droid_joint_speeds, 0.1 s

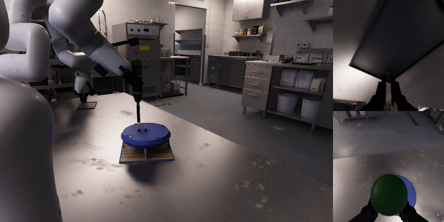R joints 44 -6 19 131 -55 53 -73, 385 26 237, 71 -12 -70, -16 -99 0, 33. L joints -46 18 -3 132 -32 24 -95, 361 710 37, -7 27 -96, -96 -26 0, 9. Camera 101 -587 343, 54 79 -30, 83 -56 1

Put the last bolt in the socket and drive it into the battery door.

[0.00, 0.00, 0.00, 0.00, 0.00, 0.00, 0.00, 1.00, 0.01, 0.05, -0.02, -0.01, -0.03, -0.04, 0.03, 0.89]
